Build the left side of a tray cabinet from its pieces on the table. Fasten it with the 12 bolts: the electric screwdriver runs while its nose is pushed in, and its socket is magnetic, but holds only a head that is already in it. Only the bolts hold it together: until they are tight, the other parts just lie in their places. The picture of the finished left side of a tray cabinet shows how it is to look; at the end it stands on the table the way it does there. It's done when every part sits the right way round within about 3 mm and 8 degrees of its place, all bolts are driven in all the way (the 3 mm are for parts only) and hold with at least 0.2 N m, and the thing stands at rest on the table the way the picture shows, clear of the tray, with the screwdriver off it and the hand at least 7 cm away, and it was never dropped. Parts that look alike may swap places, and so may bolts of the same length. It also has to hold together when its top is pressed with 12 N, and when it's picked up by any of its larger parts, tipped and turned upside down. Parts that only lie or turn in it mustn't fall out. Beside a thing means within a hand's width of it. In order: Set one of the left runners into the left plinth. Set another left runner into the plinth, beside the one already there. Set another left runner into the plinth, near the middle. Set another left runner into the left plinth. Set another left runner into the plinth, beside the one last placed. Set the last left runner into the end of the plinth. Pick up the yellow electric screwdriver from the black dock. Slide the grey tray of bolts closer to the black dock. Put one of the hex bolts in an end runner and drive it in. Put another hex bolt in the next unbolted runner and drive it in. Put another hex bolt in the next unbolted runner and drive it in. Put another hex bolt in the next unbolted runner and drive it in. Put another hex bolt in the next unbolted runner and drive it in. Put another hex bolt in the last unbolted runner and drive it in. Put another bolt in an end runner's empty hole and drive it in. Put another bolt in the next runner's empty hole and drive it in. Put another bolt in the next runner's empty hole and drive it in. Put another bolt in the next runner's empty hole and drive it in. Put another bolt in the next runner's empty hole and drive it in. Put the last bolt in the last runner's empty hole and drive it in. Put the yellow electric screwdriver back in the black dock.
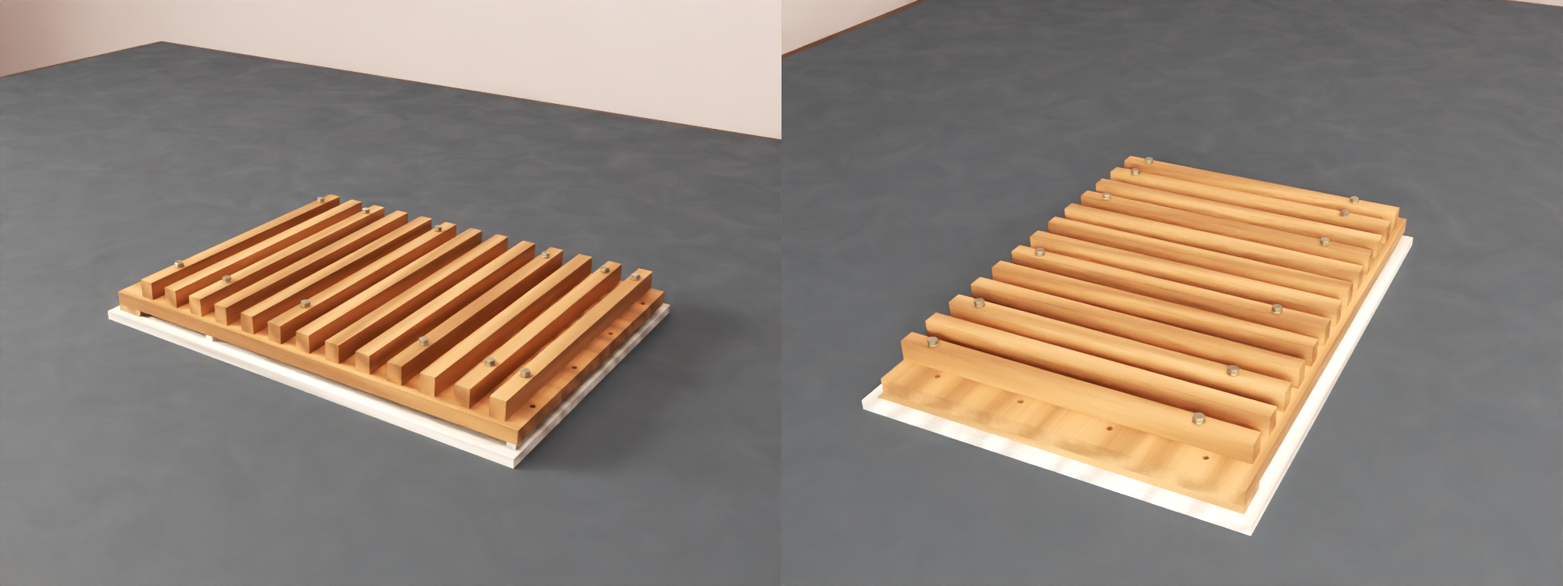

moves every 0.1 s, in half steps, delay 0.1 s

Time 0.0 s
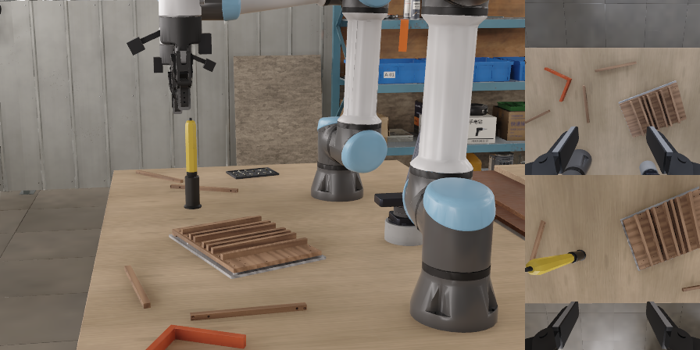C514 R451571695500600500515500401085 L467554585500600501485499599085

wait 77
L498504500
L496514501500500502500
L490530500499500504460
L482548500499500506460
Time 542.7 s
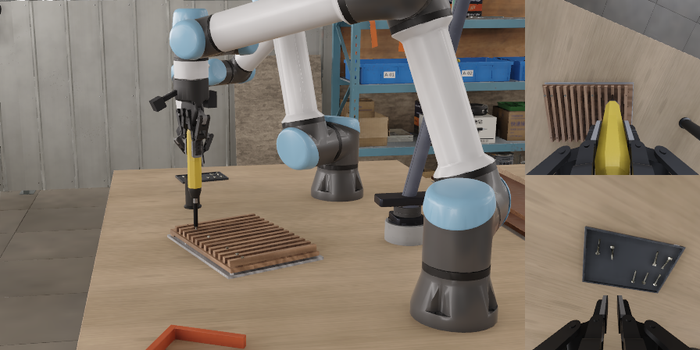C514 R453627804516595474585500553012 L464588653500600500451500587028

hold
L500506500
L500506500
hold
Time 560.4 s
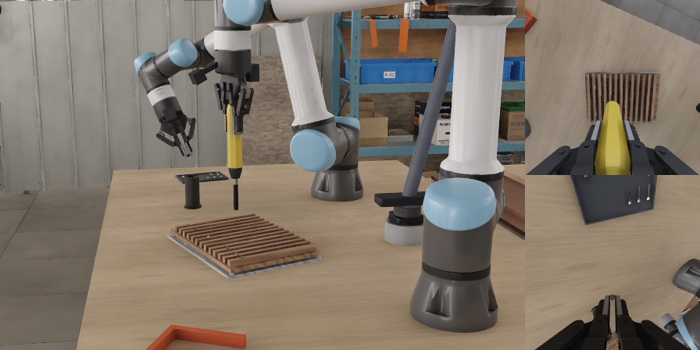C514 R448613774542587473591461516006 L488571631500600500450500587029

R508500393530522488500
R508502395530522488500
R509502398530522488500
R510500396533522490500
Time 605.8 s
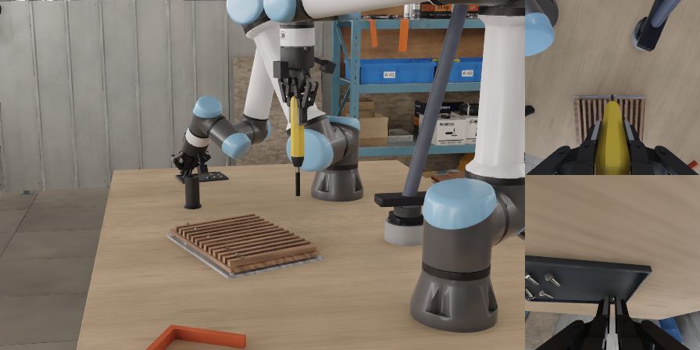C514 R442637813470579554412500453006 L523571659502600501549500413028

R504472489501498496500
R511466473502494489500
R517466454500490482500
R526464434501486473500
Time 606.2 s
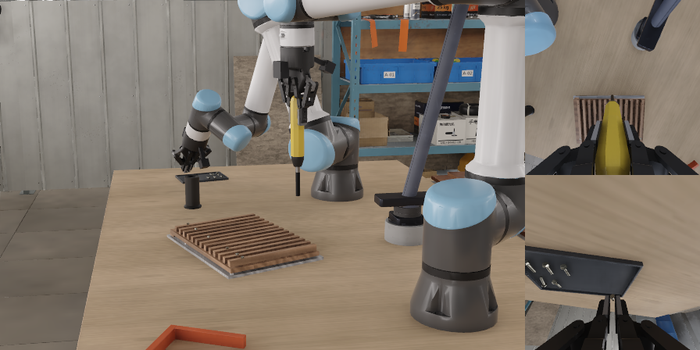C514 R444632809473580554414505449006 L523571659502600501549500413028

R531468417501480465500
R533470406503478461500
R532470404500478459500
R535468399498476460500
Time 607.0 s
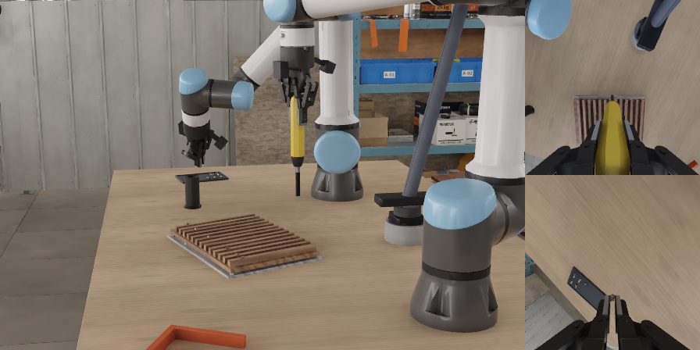C514 R458619768502586550450545426006 L523571659502600501549500413028

R536478403490478461500
R537482399490476459500
R537488399488476460500
R537498399486478460500
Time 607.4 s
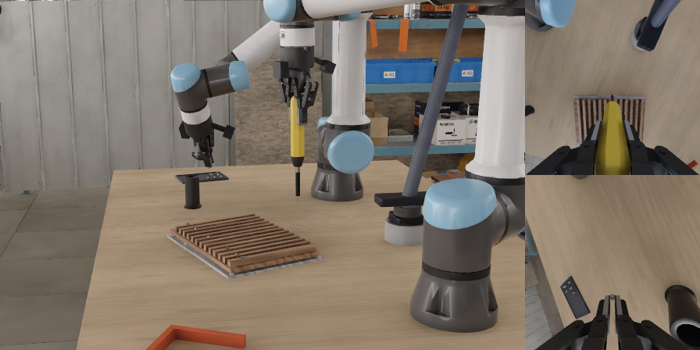C514 R467614747517586548479551416006 L523571659502600501549500413028

R539506397486478460500
R539510399484478460500
R539510397482476459500
R535508397482478461500
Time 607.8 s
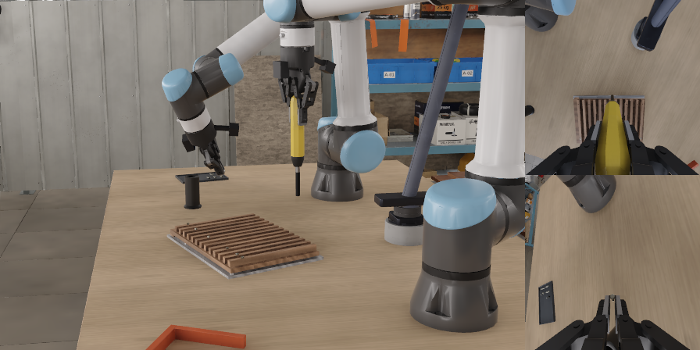C514 R475615725534583544508544411006 L523571659502600501549500413028

R535510395480478461500
R535510395478478461500
R535508397478480461500
R535510399479482463500
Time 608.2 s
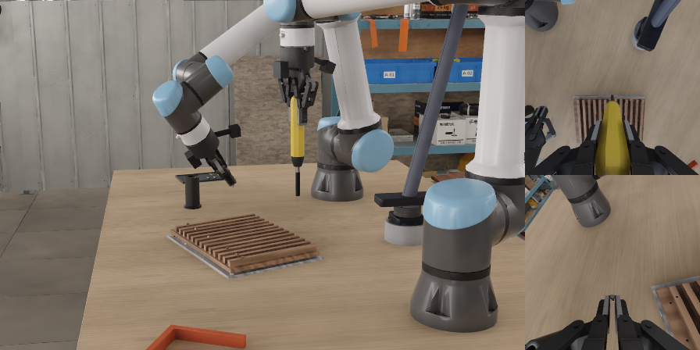C514 R483617702549577540535525410006 L523571659502600501549500413028

R531516410479484467500
R527524428481488473500
R520528447486492480500
R510526469491496487500
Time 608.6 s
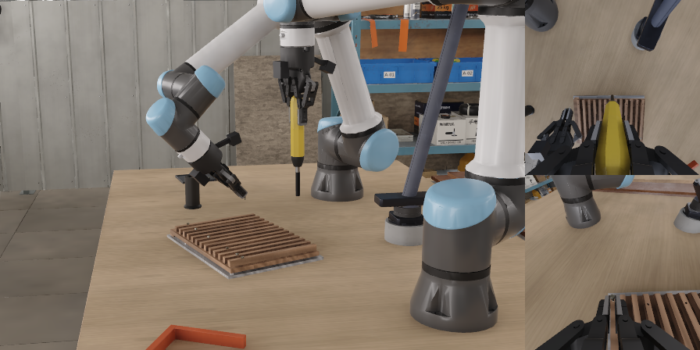C514 R490621685560571537549504413006 L523571659502600501549500413028

R505522485
R501516496
hold
hold
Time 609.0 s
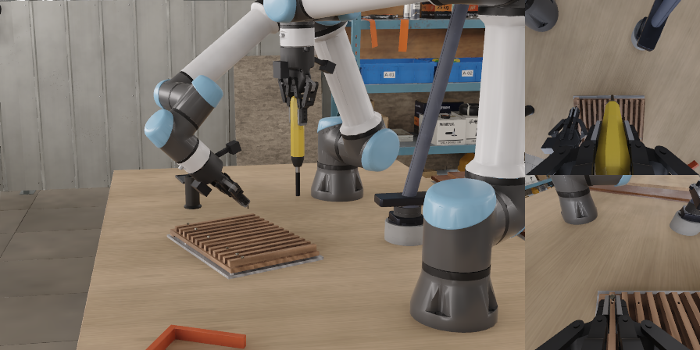C514 R491625682562569536550500413006 L523571659502600501549500413028

hold
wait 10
R500504500
R500510502
R500510502
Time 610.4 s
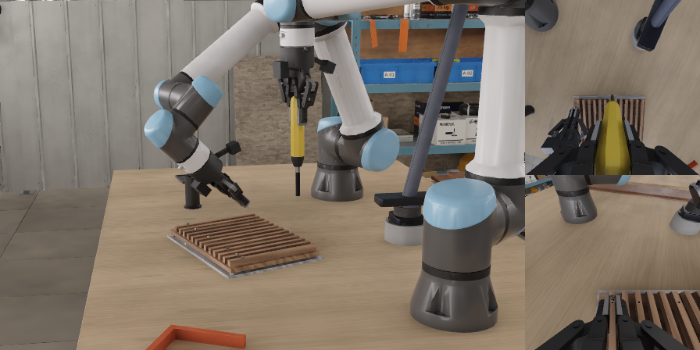C514 R491625682562569536550500413006 L523571659502600501549500413028

R500510502
R500510502
R502510502
hold
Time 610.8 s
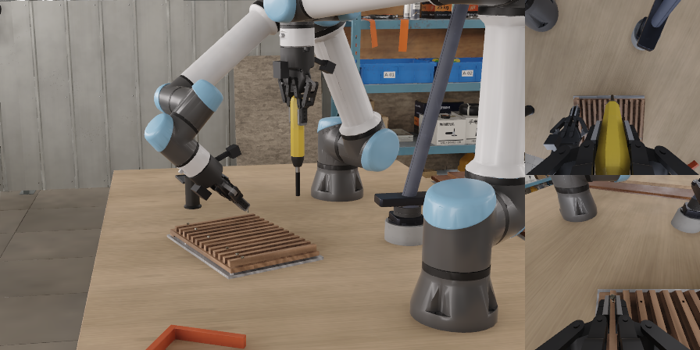C514 R491627682563569536550500413006 L523571659502600501549500413028

hold
hold
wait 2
R498500500
R498500500500500502500
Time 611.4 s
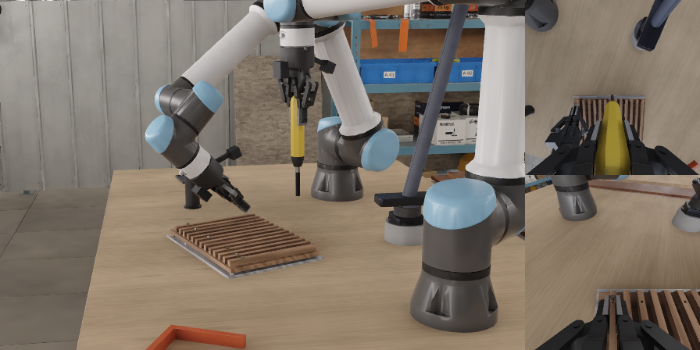C514 R491628682562569536550500413006 L523571659502600501549500413028

hold
hold
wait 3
R500500498502500500500
hold
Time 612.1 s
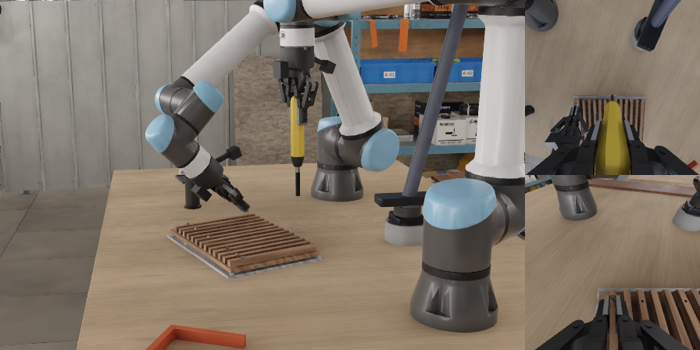C514 R491628682562570536550501413006 L523571659502600501549500413028

R500502500502500500500
hold
R500500500
hold
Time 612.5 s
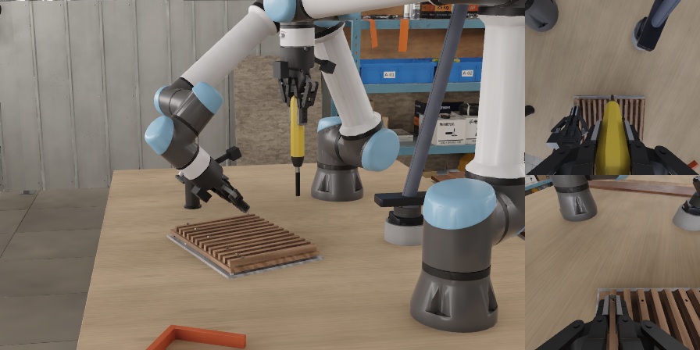C514 R491628682562569537550502413006 L523571659502600501549500413028

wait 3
R500502500
hold
R500502500
R500502500
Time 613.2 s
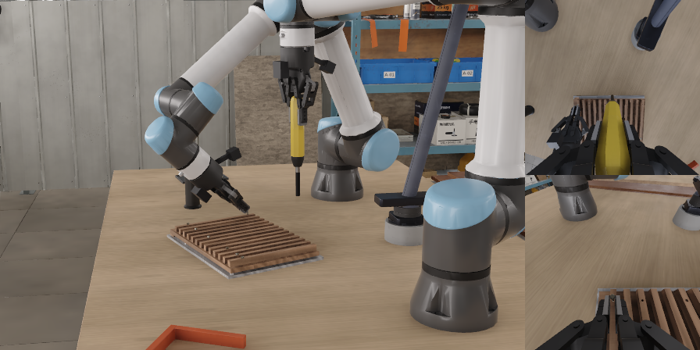C514 R491628682562569537550502413006 L523571659502600501549500413028

R500502500
R500502500
R500502500
hold
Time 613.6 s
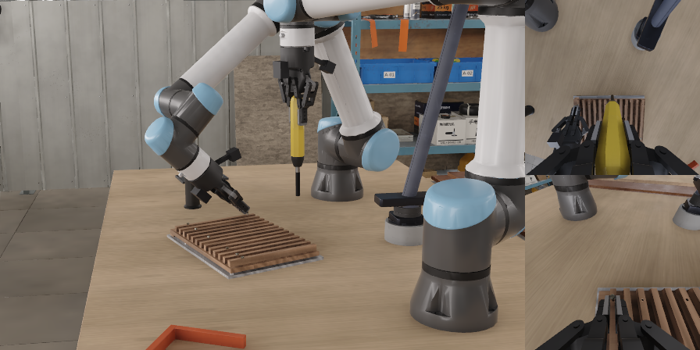C514 R491629682562569537550502413006 L523571659502600501549500413028

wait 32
R500500500500500500506
hold
hold
hold
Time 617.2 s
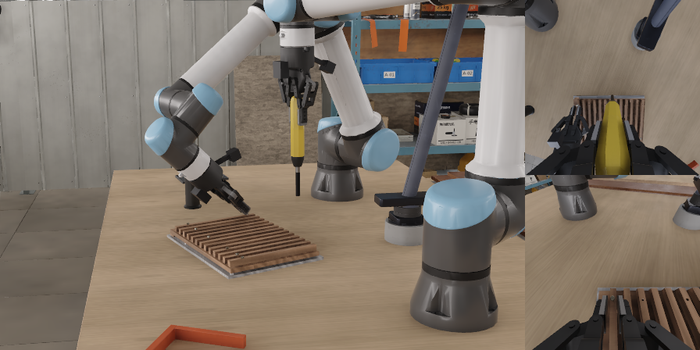C514 R491629682562569537550502413012 L523571659502600501549500413028

hold
hold
hold
hold
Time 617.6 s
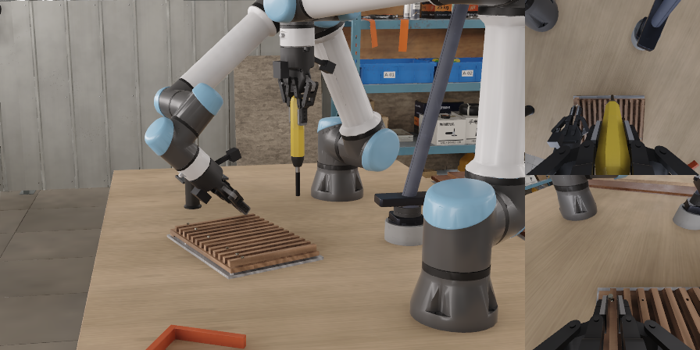C514 R491629682562569537550502413012 L523571659502600501549500413028

hold
R500496500
R500492500
R498484502
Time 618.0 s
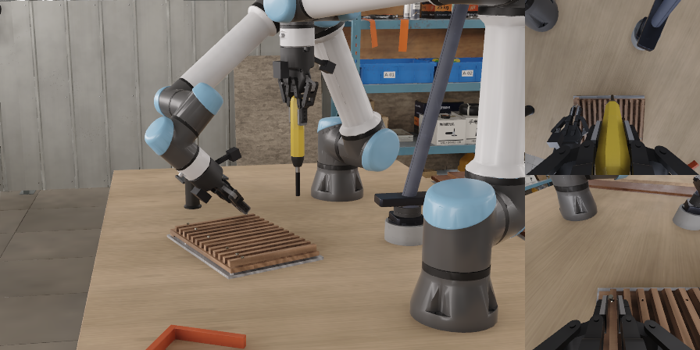C514 R491628682562569537550502413012 L523571659502600501549500413028

R497476507500502502500
R496472521503506507500
R492472542506508511500
R486482564509512517500 L497498505
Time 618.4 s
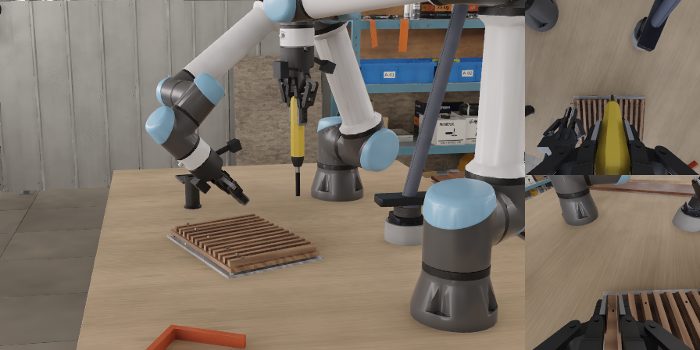C514 R490623686560571537547505412012 L523571659502600501549500413028

R482490583512516522500 L494500509
R478498598515520526500 L481506518
R473502601515520526500 L467512529
R472502605514520528500 L454518544
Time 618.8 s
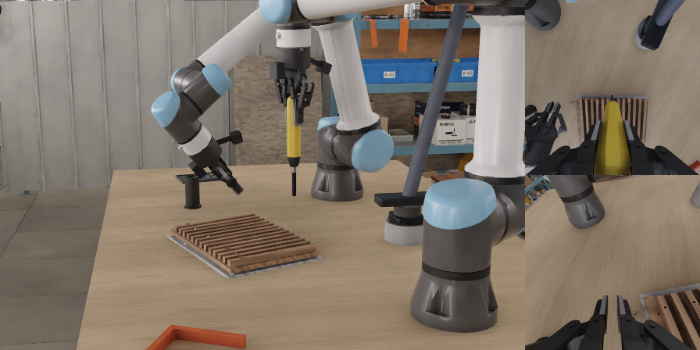C514 R486622705553577536533520408012 L520572662502600501549500413028

R477502602512520528500 L443520554
R479500600512522528500 L436524559
R475500603514524530500 L433526562
R474500599512522528500 L440522557
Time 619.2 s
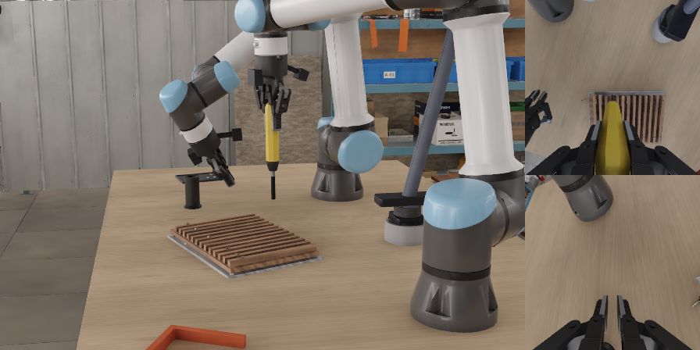C514 R480622727543584534511533406012 L507577674503600500549499413028

R476500598512522528500 L448520549
R477502600510522529500 L464514536
R478502604510524529500 L474508523
R478504604507524527500 L486500513
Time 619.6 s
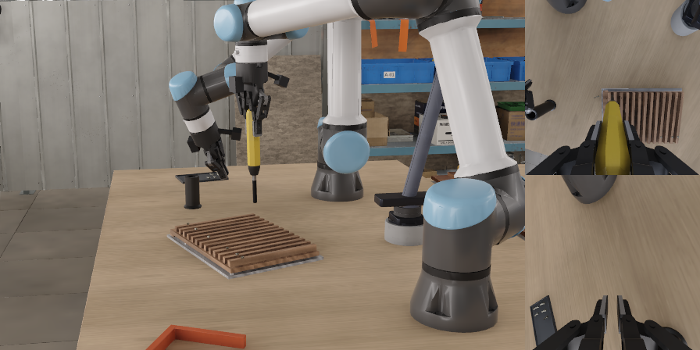C514 R475622750531589533486539409012 L497582684502600501549499413028

R477504602507524527500
R477504602507526527500 L500498500
R476504607506526529500
R476506605505526527500
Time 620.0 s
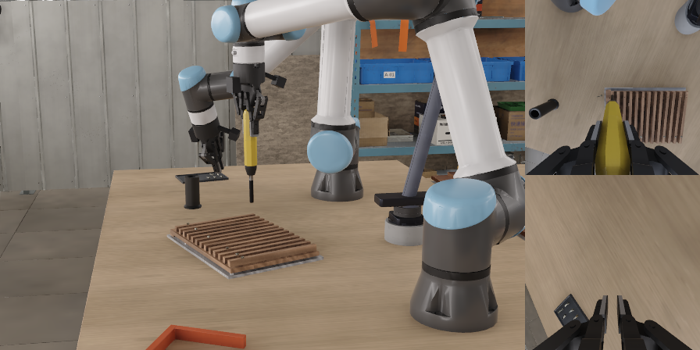C514 R471623772520593531461537416012 L496582685502600501549500413028

R475508603505526527500
R473508603503526528500
R474508605501526528500
R471508603501526526500
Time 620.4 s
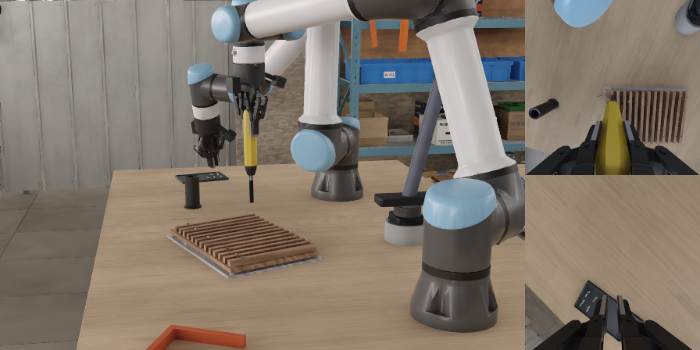C514 R465625795507595530438528427012 L496582685502600501549500413028

R471508603501528526500
R474506605499528527500
R477504602497526527500
R479504592499524525500
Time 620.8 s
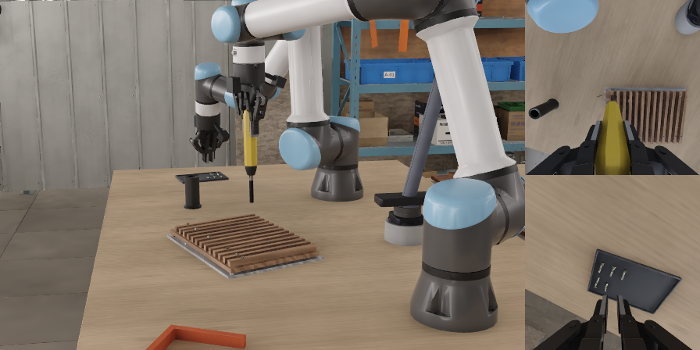C514 R460626818496596528420514441012 L496582685502600501549500413028

R483506579498520521500
R487504558499514515500
R489502539498510511500
R494502520499506506500
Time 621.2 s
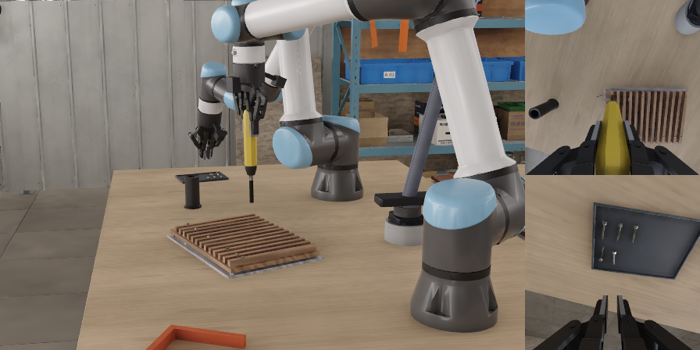C514 R457627833487595527412502453012 L496582685502600501549500413028

hold
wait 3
R500500500
hold
hold
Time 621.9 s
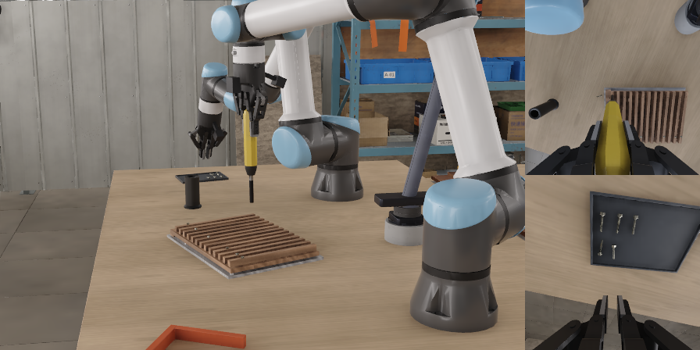C514 R456627834486595527411500454012 L496582685502600501549500413028

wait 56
R500500492 L503496495
R504500481498504502524 L510492490
R512500459494510503500 L522486477
R518500435493514503500 L534482465
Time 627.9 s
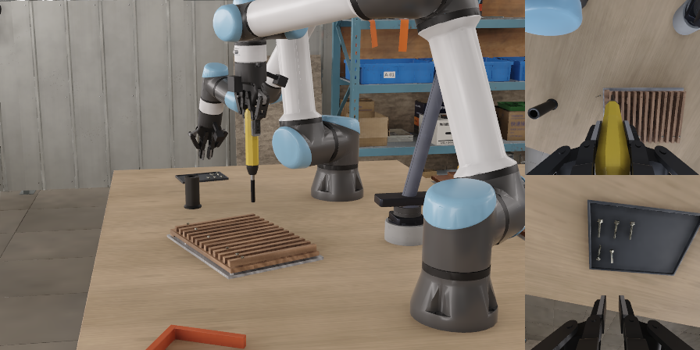C514 R457627831485595527410498456033 L497581683502600501549500413028

R524500416490518502500 L548476456
R529504401488522502500 L561474447
R530502394486524503500 L566470442
R528500395486524503500 L562470443
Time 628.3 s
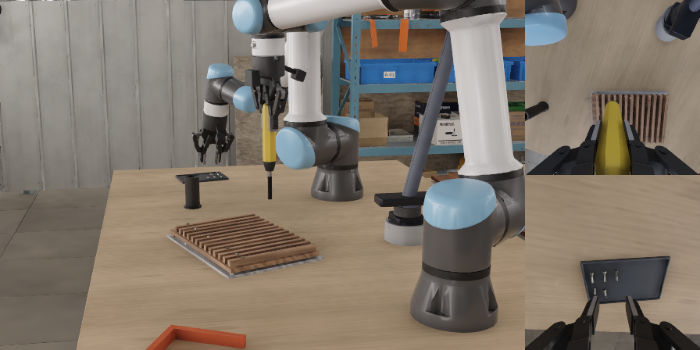C514 R463628812486597522405493470036 L509576673502600502549501413028

R528500395486524503500 L555470448
R531502396486524503500 L545474457
R530504392486524501500 L534480465
R528504391486524501500 L524486477
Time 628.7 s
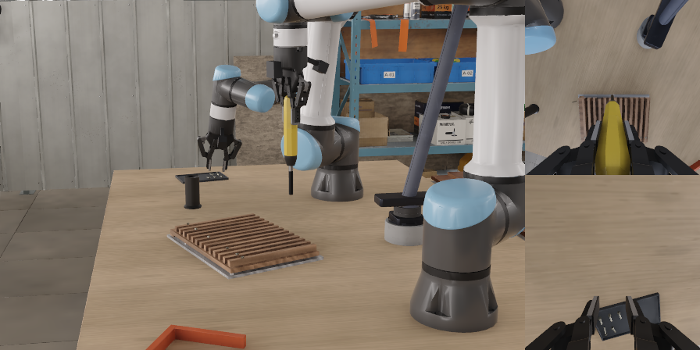C514 R469628788487598515401489490036 L520571662502600501549500413028

R530504390486524501500 L512492488500498500500
R530502390486524501500
R530502392485522499500
R528504391485524499500
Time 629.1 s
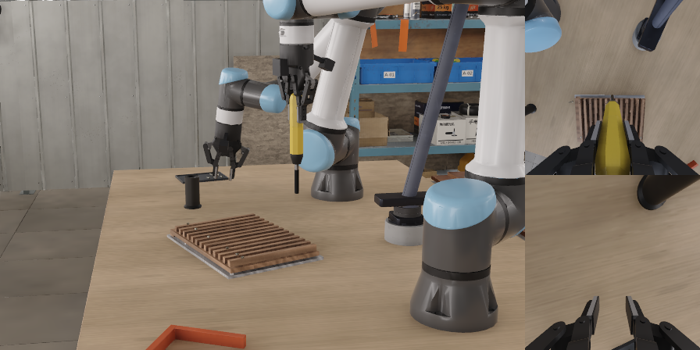C514 R475629764488599508401488509036 L522570659502600501550500414028

R528504393485524499500
R531504388485524499500
R531504388485524499500
R531504390485524497500
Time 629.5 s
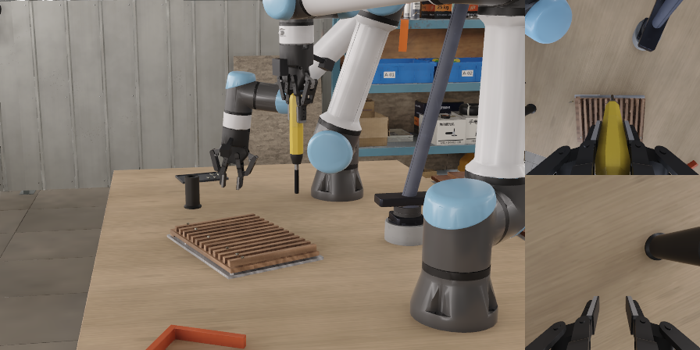C514 R482630740490599501404490528036 L522570659502600501550500414028

R528504393485524497500
R526502393485524497500
R524502404485522497500
R524504414487520496500
